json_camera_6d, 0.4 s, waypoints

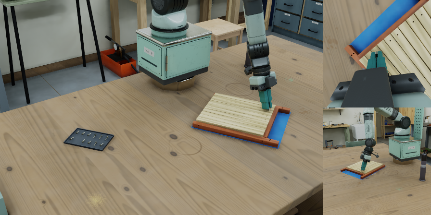R 402 -8 1473, 21 95 23, -82 30 -49, 6. Camera 778, 0 -87 -50
{"arm": {"position": [0.402, -0.008, 1.473], "rotation": [0.533, 0.084, -0.842, -0.819, 0.301, -0.488], "gripper": 0.006}}

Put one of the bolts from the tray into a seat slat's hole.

{"arm": {"position": [0.402, -0.005, 1.474], "rotation": [0.533, 0.084, -0.842, -0.819, 0.301, -0.489], "gripper": 0.000}}
